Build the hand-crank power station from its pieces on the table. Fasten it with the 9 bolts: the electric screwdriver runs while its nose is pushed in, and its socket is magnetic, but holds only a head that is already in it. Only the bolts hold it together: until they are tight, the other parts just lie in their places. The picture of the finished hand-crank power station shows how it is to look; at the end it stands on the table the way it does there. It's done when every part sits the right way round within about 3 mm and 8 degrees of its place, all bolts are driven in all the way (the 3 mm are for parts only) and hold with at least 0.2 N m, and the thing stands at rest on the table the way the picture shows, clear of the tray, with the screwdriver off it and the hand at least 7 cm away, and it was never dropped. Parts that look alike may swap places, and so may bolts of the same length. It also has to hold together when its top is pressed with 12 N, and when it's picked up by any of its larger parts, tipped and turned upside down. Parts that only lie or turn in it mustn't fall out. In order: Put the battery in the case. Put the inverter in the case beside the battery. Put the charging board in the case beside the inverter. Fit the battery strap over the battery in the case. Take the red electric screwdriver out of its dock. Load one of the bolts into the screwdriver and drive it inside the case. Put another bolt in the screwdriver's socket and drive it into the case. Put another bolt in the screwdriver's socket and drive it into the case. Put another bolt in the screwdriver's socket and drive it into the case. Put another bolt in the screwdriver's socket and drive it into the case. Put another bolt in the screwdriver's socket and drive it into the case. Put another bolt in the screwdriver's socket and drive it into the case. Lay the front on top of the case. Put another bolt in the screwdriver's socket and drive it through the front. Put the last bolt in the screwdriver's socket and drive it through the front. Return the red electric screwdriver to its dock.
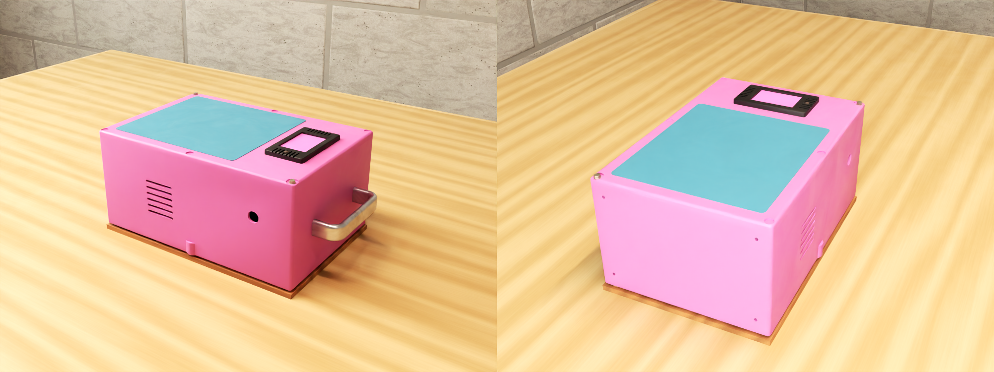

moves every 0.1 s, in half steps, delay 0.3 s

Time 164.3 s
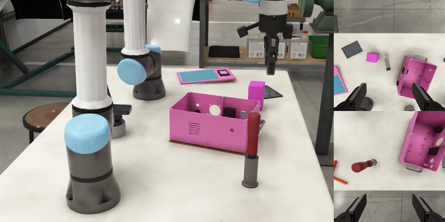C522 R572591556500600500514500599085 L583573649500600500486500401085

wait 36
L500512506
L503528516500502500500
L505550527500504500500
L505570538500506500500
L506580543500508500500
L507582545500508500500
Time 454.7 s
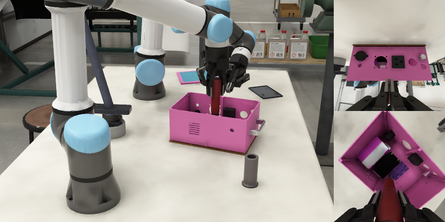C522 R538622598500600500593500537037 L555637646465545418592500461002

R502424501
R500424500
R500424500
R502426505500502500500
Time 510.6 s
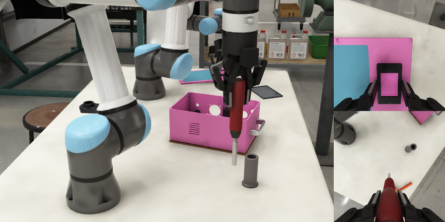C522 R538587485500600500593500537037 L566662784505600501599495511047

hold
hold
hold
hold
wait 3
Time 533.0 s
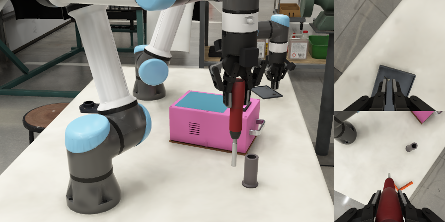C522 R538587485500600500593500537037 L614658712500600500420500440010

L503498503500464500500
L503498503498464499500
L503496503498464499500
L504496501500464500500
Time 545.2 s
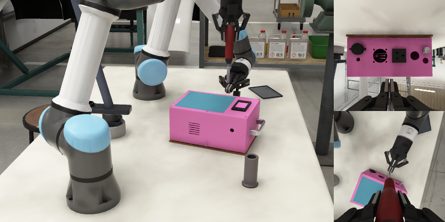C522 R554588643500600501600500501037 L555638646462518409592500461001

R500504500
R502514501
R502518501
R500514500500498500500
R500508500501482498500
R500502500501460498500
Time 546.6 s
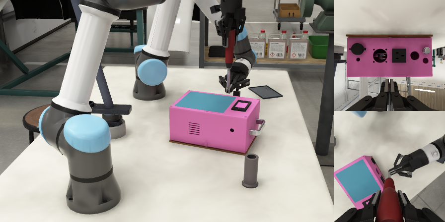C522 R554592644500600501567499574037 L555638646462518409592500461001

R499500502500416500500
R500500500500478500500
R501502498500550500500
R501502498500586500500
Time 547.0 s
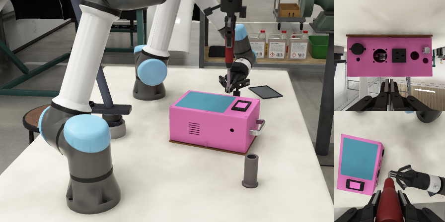C522 R554592644500600500505500600037 L555638646462518409592500461001

R500502500500590500500
R500502500500590500500
R500502500500590500500
R500500500500592500500
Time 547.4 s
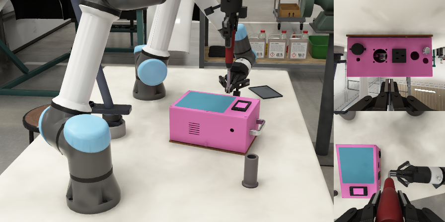C522 R554592644500600500554500584037 L555638646461518409592500461001

R501500498500592500500
R501502498500590500500
R500502500500554500500
R500502500500506500500
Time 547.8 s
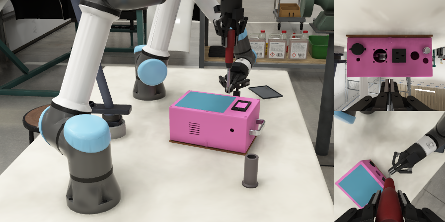C522 R554592643500600501596500529037 L555638646462518409592500461001

R500502500500478500500
R500502500502474501500
R500502500500480500500
hold
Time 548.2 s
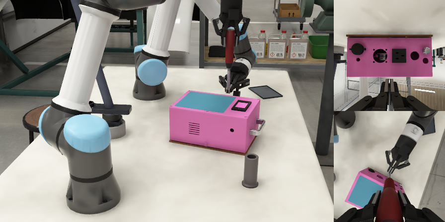C522 R554592643500600501599500513037 L555638646462518409592500461001

hold
hold
hold
hold
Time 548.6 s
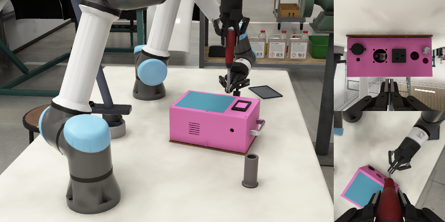C522 R554592643500600501598500522037 L555638646462518409592500461001

R500498500500506500500
R500492500500514500500
R500484500500518500500
R500478500500522500500
R500480500500520500500
R498486499500514500500
R500492500500508500500 L500502500
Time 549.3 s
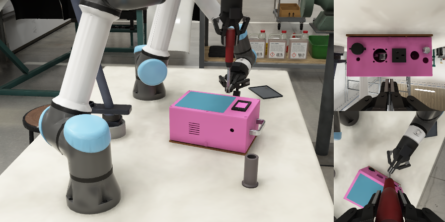C522 R554591643500600501599500511037 L555638646462518409592500461001

hold
hold
hold
hold
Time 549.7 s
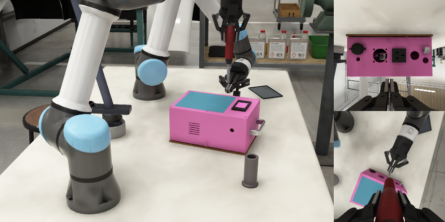C522 R554588643500600501600500501037 L555638646462518409592500461001

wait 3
R500506500
R498514499
R498518499
R500514500500498500500 L500498500
R500508500501480498500
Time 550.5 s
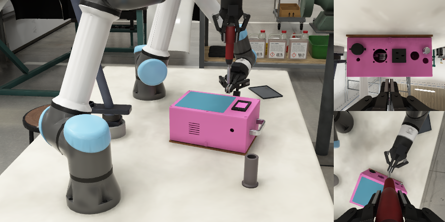C522 R554590643500600501600500501037 L555638646462518409592500461001

R500502500501458498500
R499500502500450500500
R499502502499448502500
R498502499500434500500
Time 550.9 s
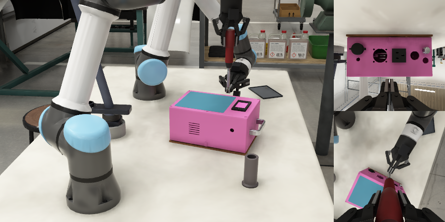C522 R554592643501600501598499518037 L555638646462518409592500461001

R498502499500418500500
R499500502500412500500
R499498502500410500500
R500498500502408501500
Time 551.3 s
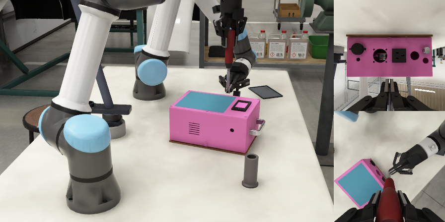C522 R554593643500600501577500564037 L555638646462518409592500461002

R498498499502408501500
R498498499500420500500
R500498500500488500500
R502498501499556502500
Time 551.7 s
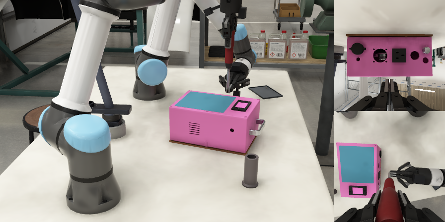C522 R554593644500600501518500598037 L555638646462518409592500461001

R502500501499586502500
R500500500500592500500
R500500500500592500500
R501498498500592500500 L500500500
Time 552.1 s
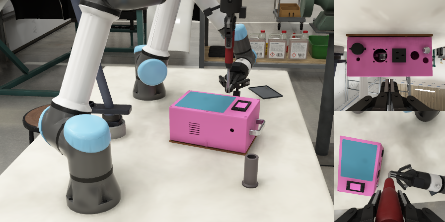C522 R554593644499600500540500592037 L555638646461518409592500461001

R501498498500592500500
R501498498500592500500
R502498501500588500500
R500500500500550500500
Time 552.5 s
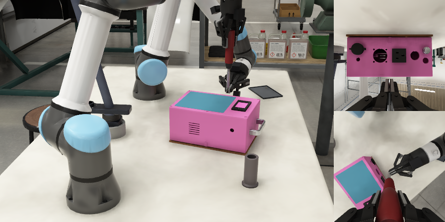C522 R554593643500600501590500544037 L555638646461518409592500461001

R500500500500504500500
R500500500500478500500
R500500500500472500500
R500500500500482500500
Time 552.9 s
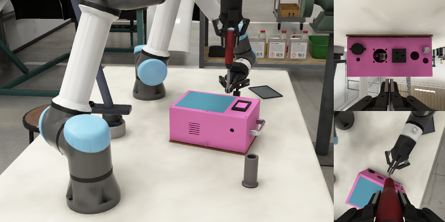C522 R554593643500600501600500509037 L555638646462518409592500461001

hold
hold
hold
hold
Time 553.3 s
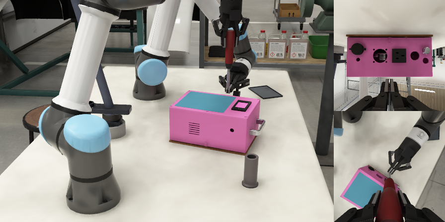C522 R554593644500600501598500522037 L555638646462518409592500461001

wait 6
L500500500500500500514
L500500500500500500503
R500494500500498500500 L502498505
R496474499500494500500 L511498521500498500500
R492460499500488500500 L521498540504496501505
R483468500500476500500 L530500556515494501500
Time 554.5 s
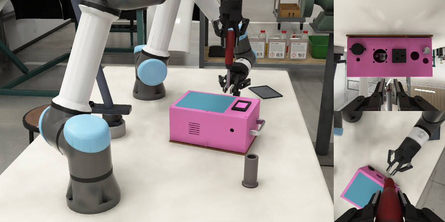C522 R554593644500600501597500522037 L555638646462518409592500461008

R475486499500468500500 L538504565523490500500
R471496498500466500500 L540510564527486502500
R471498498500464500500 L541512562531484503500
R473498498500464500500 L540512558532484501500
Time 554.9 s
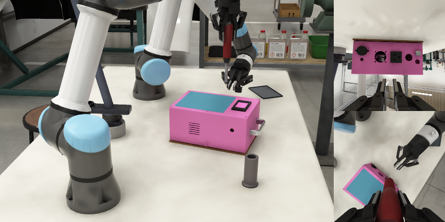C522 R550587643500600501592500538037 L561638658466526410594504466014

R472498500500462500500 L542514558534482500500
R473498498500464500500 L540516560533482502500
R473496498500464500500 L540514560533484502500
R473498498500464500500 L540514560532484501500
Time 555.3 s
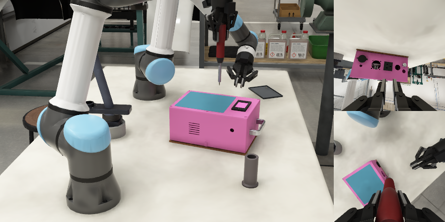C522 R544587643500600501578500562037 L570641671477546414597512480014

R470500500500464500500 L542516560534482500500
R470498500500464500500 L541516562533482502500
R473498498500464500500 L541514562533484502500
R473498498500464500500 L541514562533484502500
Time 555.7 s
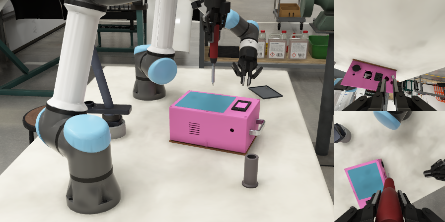C522 R538587643500600501558499582037 L579644685486565425599516496014

R471498498500464500500 L541512562533482502500
R471498498498464499500 L541514562534482500500
R471500498498464499500 L541514562534484500500
R471500498499464502500 L541514562533484502500
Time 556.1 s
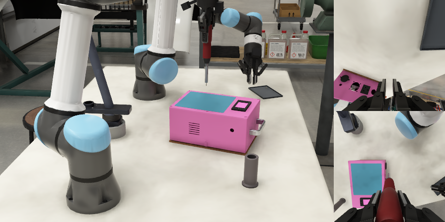C522 R532587642500600501533499594037 L588647699493580441598518513014

R473498498499464502500 L539512561533482502500
R473498498500464500500 L538512563532484499500
R473500498500464500500 L538514563532484499500
R473498498500464500500 L538514563533484502500
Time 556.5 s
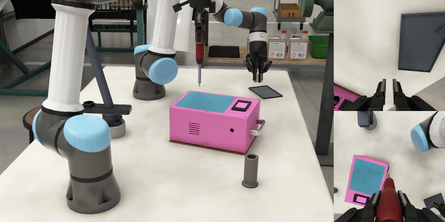C522 R525588642499600500506500600037 L596649713498592461595514529014

R475500497500466500500 L541514562533482502500
R481506499500476500500 L538516559532484501500
R487512500500484500500 L533518555530486500500
R494508500 L524522539523490500500
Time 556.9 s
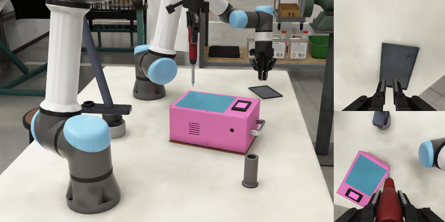C522 R519588641500600500478500598037 L605652727500599483590507543014

L514522520513494500500
L506514507506498500500
hold
L500502500
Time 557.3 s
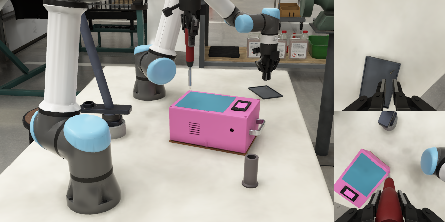C522 R518590641500600500471500596037 L610657735500600499586501551014

hold
L500500500
hold
hold
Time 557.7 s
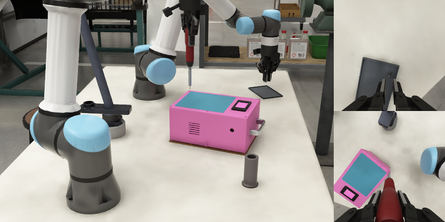C522 R518590641500600500471500596037 L610657736500600500586500551014

hold
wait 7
L500502500
R498500499 L499510502500504500500
R496504499 L497520501500508500500
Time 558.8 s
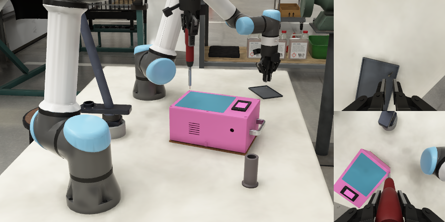C522 R518590641500600500471500596037 L610657735500600500586500551014

R496504499 L497524501500510500500
R498504499 L500524500500508500500
R500504500 L500520500500506500500
R502504501 L500516500
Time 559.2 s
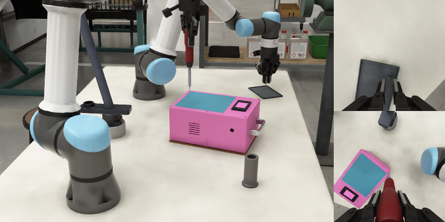C522 R517591641500600500471500596037 L610661736500600500589500546014

R500504500 L500510500
R500504500 L500506500
R500502500 L500502500
hold
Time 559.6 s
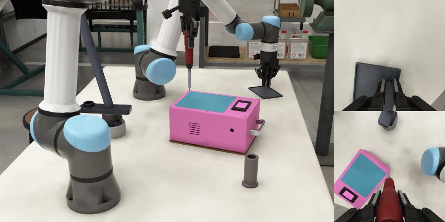C522 R517592641500600500472500596037 L610664736499600500590500544014

L492500497
L488500493
L484500492
L482502491
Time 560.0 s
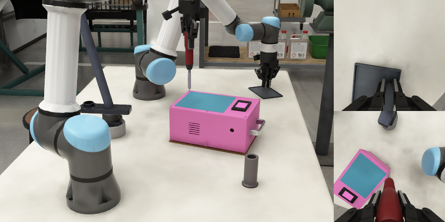C522 R517593641500600500471500596037 L609665735500600500590500544014

L486500493
L489500494
L492498497
L498494499
